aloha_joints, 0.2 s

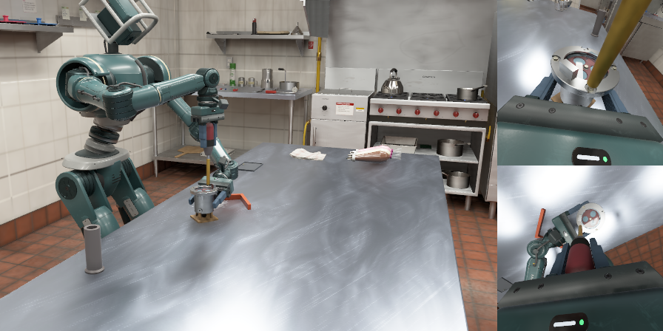R joints 82 37 -74 99 -95 102 -101, 472 -154 245, 2 -1 -100, -32 -95 1, 36. L joints 49 -1 -75 47 -49 43 -96, 472 -196 58, -7 -95 -30, -100 7 0, 77. Torso joints 404. Base. Camera 1095 -1598 553, -31 92 -24, 95 32 1
[0.855, -0.017, -1.307, 0.823, -0.848, 0.751, -1.684, 0.70, 1.438, 0.640, -1.286, 1.727, -1.662, 1.788, -1.763, 0.32, 0.404, 0.000, 0.000, 0.000]

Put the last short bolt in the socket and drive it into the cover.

[0.855, -0.017, -1.306, 0.823, -0.848, 0.751, -1.685, 0.76, 1.439, 0.640, -1.285, 1.728, -1.661, 1.790, -1.763, 0.00, 0.405, 0.000, 0.000, 0.000]
